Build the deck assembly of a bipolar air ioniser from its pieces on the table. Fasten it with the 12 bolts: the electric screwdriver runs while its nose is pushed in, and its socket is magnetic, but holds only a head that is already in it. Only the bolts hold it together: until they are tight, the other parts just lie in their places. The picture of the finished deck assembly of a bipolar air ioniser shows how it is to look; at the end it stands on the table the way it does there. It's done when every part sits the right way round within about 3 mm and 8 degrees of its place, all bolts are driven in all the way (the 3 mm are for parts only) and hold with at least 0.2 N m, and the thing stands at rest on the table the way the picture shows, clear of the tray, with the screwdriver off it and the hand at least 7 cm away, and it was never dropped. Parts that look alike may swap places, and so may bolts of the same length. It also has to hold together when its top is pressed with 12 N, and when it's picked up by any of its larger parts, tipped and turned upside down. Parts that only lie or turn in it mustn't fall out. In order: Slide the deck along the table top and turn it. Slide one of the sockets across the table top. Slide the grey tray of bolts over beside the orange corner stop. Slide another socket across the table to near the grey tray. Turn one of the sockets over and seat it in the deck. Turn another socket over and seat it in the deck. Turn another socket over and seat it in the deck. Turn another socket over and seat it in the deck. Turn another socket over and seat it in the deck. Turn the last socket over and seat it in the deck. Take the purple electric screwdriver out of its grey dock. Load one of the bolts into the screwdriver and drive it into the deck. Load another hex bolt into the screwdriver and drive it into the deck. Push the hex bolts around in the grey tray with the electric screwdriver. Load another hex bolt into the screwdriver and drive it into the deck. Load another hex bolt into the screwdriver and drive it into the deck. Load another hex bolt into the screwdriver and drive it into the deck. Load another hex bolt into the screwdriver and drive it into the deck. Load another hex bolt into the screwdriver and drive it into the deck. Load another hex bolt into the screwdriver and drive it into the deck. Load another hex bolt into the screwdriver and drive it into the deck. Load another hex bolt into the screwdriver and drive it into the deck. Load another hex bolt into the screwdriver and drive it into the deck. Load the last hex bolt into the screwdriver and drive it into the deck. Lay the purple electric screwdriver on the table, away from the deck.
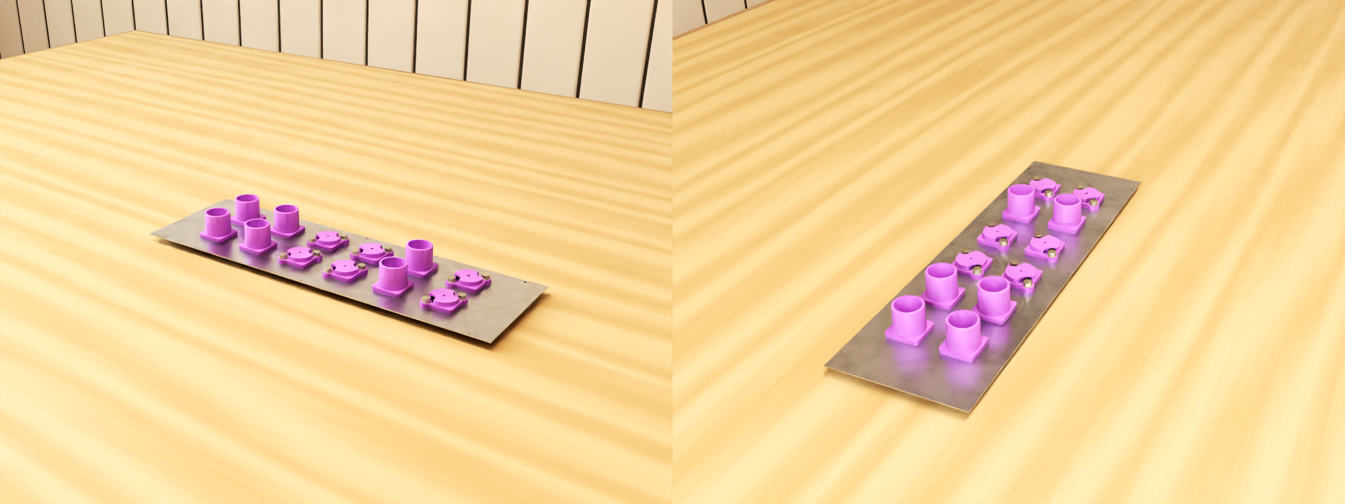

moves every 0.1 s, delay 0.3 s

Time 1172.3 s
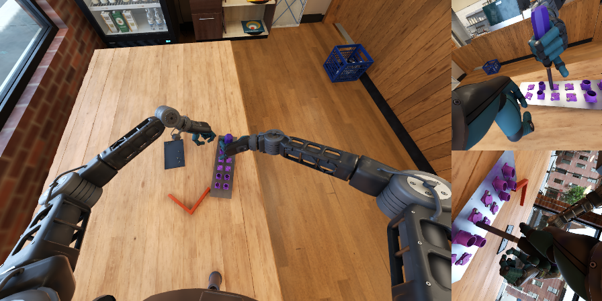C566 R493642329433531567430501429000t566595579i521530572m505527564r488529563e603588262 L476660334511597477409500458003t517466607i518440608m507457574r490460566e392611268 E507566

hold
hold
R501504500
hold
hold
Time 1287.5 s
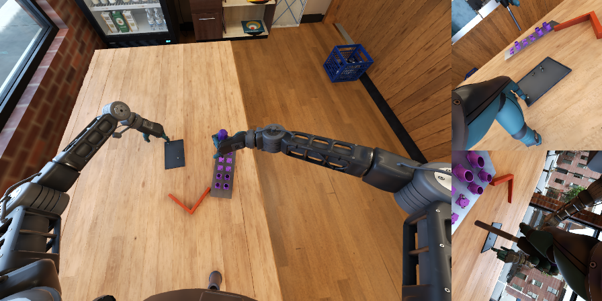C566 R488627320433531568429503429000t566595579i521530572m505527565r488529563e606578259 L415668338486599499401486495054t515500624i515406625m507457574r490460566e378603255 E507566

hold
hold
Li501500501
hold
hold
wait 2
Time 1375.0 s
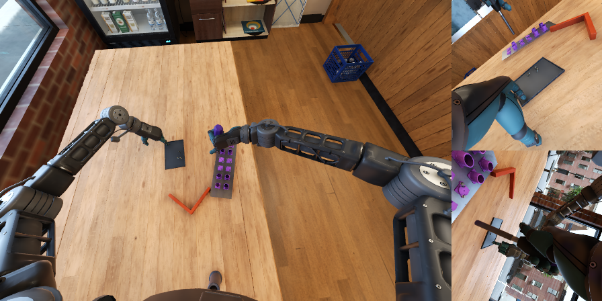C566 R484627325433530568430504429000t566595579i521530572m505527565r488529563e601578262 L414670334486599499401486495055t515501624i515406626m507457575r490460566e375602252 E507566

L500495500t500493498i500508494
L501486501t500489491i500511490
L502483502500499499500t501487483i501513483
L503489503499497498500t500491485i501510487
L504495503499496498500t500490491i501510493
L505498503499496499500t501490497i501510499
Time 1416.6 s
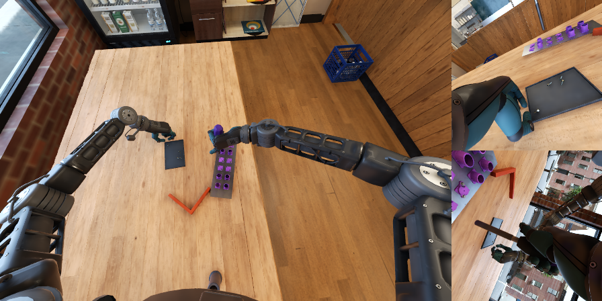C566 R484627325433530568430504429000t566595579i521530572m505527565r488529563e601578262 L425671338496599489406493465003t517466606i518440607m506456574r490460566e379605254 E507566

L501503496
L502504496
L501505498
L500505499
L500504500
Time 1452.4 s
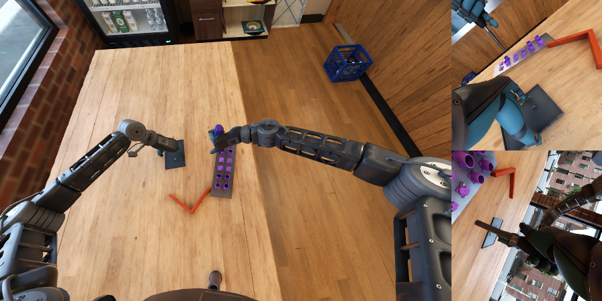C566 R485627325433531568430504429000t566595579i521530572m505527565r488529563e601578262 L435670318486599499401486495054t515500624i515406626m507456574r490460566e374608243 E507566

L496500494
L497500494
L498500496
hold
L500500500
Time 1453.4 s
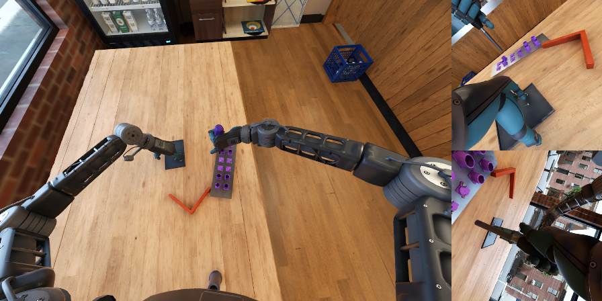C566 R485627325433531568430504429000t566595579i521530572m505527565r488529563e601578262 L432670315486599499401486495054t515500624i515406626m507456574r490460566e371607241 E507566

L501484501t500488486i501513483
L501486502499500499500t500489484i501510486
L502492503499500498500t501489488i501510493
L503497503499500498500t501488495i501510499
L503498503499501498500t501490498i501512500
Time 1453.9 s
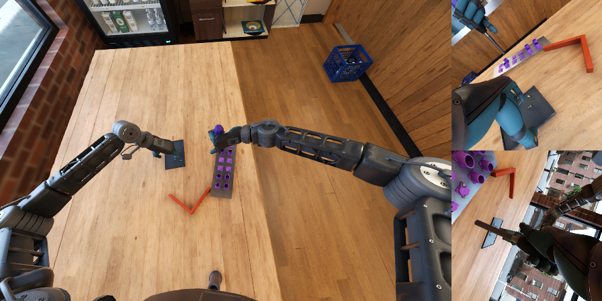C566 R485627325433531568430504429000t566595579i521530572m505527565r488529563e601578262 L432665315487599499401487495033t516487612i516422609m507456574r490460566e370605241 E507566

L503499503499501497500t501491500i501511500
L503500503499500497500t501494500i501505500
L504502503498500497500t501496500i501504500
L505503503498501497500t500496500i500501500
L506506505498501496500t499503499i500504499m500500499r500500499
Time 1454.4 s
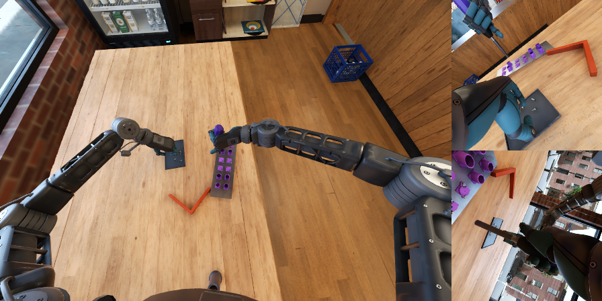C566 R485627325433531568430504429000t566595579i521530572m505527565r488529563e601578262 L434664317492600497400492496009t517471607i518437608m507456574r490460566e372606242 E507566

L507510506498501495500t500500498i501506497m500500497r500500497
L508516507497502494500t500499498i501506497
L508518507497502494500t501497499m500500497r500500497
L505511504499501496500t500497500i500501500m500500497r500500497
Lt500498500m500500497r500500497
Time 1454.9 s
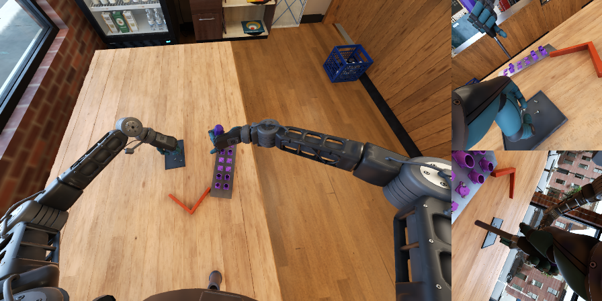C566 R485627325433531568430504429000t566595579i521530572m505527565r488529563e601578262 L438669319500600492400500499004t517469605i519444606m507456572r490460564e377611245 E507566

L499500500t500499502i499495503m500500502r500500504
Lm500500502
Lt500500501m500500502
Li500499500m500500502
hold
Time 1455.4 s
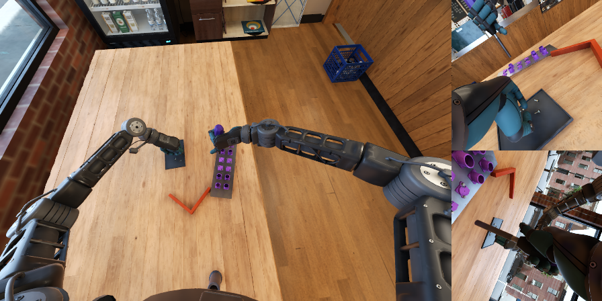C566 R485627325433531568430504429000t566595579i521530572m505527565r488529563e601578262 L439672320503600491400503500003t518466607i518441608m507456571r490460565e379613246 E507566

Lm499500502
hold
Lm500500501
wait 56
L500501499
L499502498500499501500
L499502497
L500502496500499501500
L500502496
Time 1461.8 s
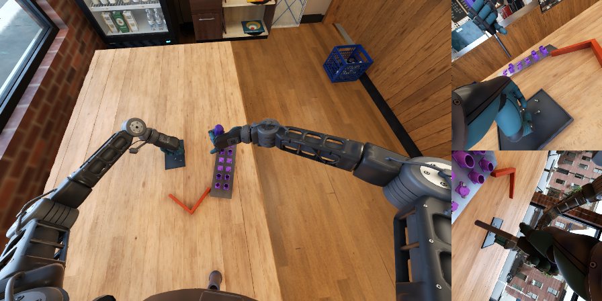C566 R485627325433531568430504429000t566595579i521530572m505527565r488529563e601578262 L439672320503600492400503500003t518467606i518440608m506457574r490460566e379613246 E507566

L500503495499499501500
L500503496
L500503496500499501500
L499503497
L499503498500499501500
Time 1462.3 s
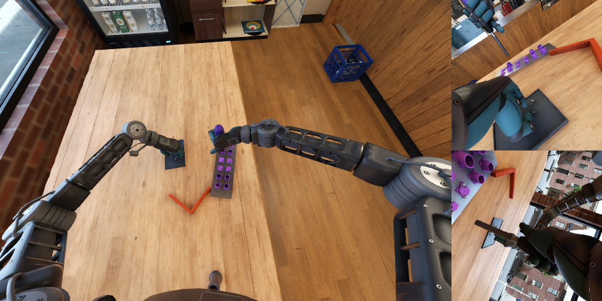C566 R485627325433531568430504429000t566595579i521530572m505527565r488529563e601578262 L439673317501600491400501498003t518467606i518440608m506457574r490460566e378613244 E507566

L499503499
L500504499
L500504500
L500503500
L500502500
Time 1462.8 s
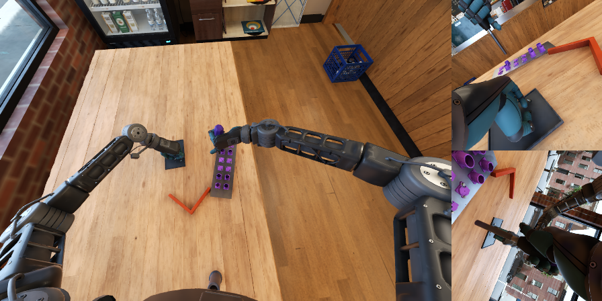C566 R485627325433531568430504429000t566595579i521530572m505527565r488529563e601578262 L439675316500600491400500496003t518467606i518440608m506457574r490460566e377613243 E507566

L500502500
L500502501
L500502501
L500500500
hold
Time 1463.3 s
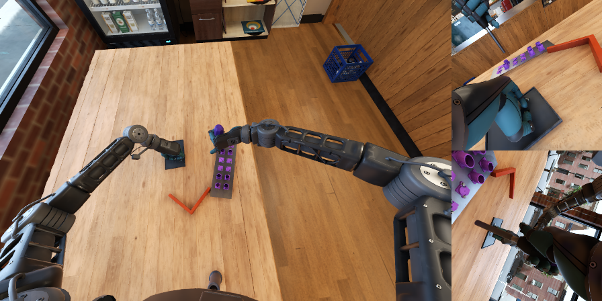C566 R485627325433531568430504429000t566595579i521530572m505527565r488529563e601578262 L439676316500600491400500496003t518467606i518440608m506457574r490460566e377613243 E507566

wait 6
L500501500t500499500
Lt500495500i500504500
hold
Li501505500
L500501500i501504500
Lt500499500i501504500
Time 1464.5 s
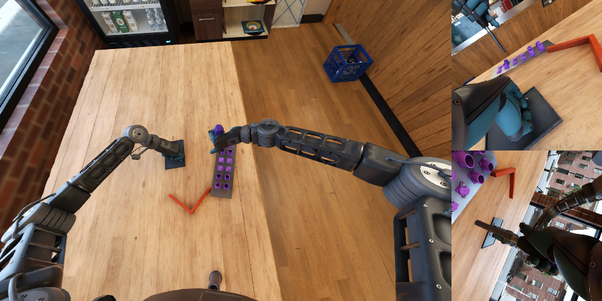C566 R485627325433531568430504429000t566595579i521530572m505527565r488529563e601578262 L439677316500600491400500496000t518463606i518443607m506457574r490460566e377613243 E507566

Lt500503500i499500500
Lt500499499i500502499m500500499r500500499
Lt500497499i500504499m500500497r500500497
Lt501496499i501504499
Lt501496498i501504498m500500497r500500497
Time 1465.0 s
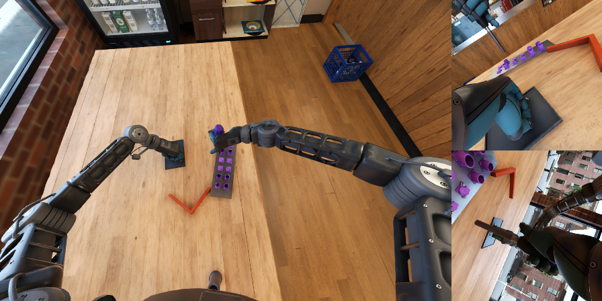C566 R485627325433531568430504429000t566595579i521530572m505527565r488529563e601578262 L439677316500600491400500496000t518462606i519447607m507457574r490460566e377613243 E507566

Lt501495498i501505498m500500497r500500497
L500501500m500500497
Lm500500497r500500497
Lt500495497m500500497
Lm500500497r500499497
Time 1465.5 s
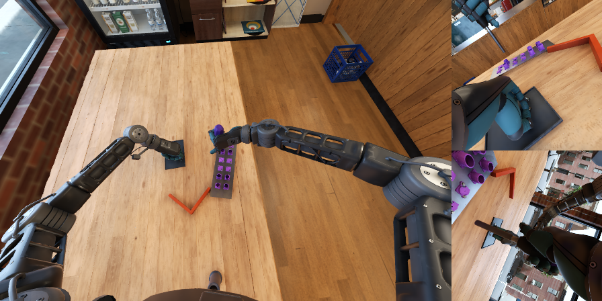C566 R485627325433531568430504429000t566595579i521530572m505527565r488529563e601578262 L439677316500600491400500496000t518461606i520448607m507456569r490460561e378613243 E507566

Lm500500497
Lm500499498
L500498500500499499500m500499498r500499499
L500487500498498498500
L499477501496495496500r500499499
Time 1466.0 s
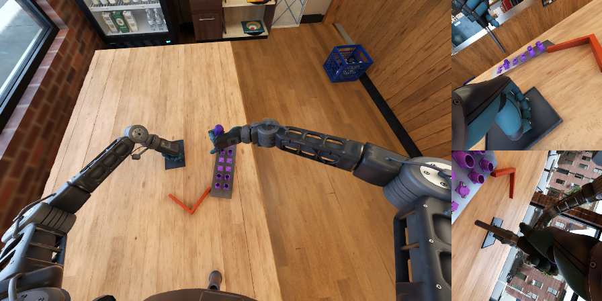C566 R485627325433531568430504429000t566595579i521530572m505527565r488529563e601578262 L439677316500600491400500496000t518462606i520448607m507456564r490459557e378613243 E507566

L498479502493490493500
L498488502489487489500
L498494501487485487500r500499500
L498496502487484487500
L498496501487484487500i501504497
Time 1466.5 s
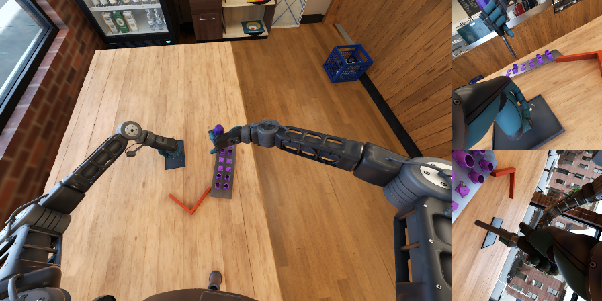C566 R487629331433530568430504429000t566595579i521530572m505527565r488529563e603580268 L441670322513597481402509482000t518461606i520449608m507455563r490457556e378614248 E507566

L498496501487484487500
L497496500486484487500
R497497499500500501500 L497497500487484487500t501495498
R487488496502499506500 L498496500487485487500
R475480492505499512500 L498497500487485487500
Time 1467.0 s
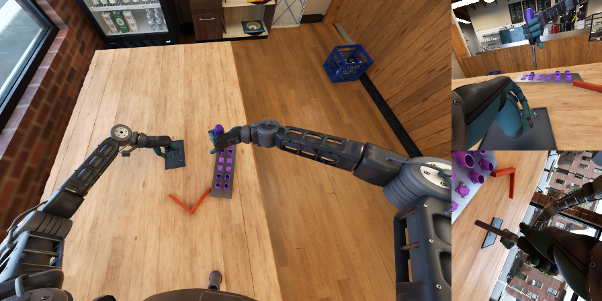C566 R485627325433531568430504429000t566595579i521530572m505527565r488529563e601578262 L439666316544584466417523450000t518461606i520449608m507455563r490457556e376615237 E507566

R466480489506498515500 L497497500487484487500i500505497
R460486487507498516500 L497497498487484487500
R455493487507498517500 L498496498487484488500e497503483
R453499488507498517500 L498497499487484488500
R454503490506499514500 L497497499487484487500
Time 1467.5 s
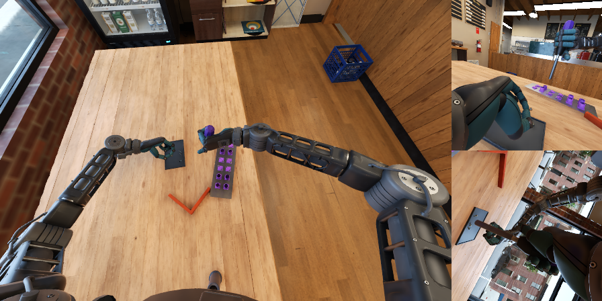C566 R470618321427509568432495427000t566595579i521530572m505527565r488529563e596593261 L438663316572561466442525422000t518461606i519448608m507455563r490457556e376619230 E507566

R459506492504499511500 L499497498487484487500
R469508497502500506500 L500497498487484487500
R480509501 L500498499488486488500
R490505502500500500500 L501499500493492493500
L501499500
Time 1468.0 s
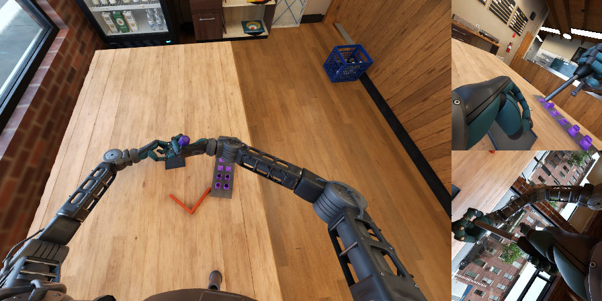C566 R448620316426486566436487425000t566595579i521530572m505527564r488529563e575614257 L438660315592534479473513405000t518461606i519448608m507455563r490457556e375621219 E507566

hold
hold
Lt501496498
hold
hold
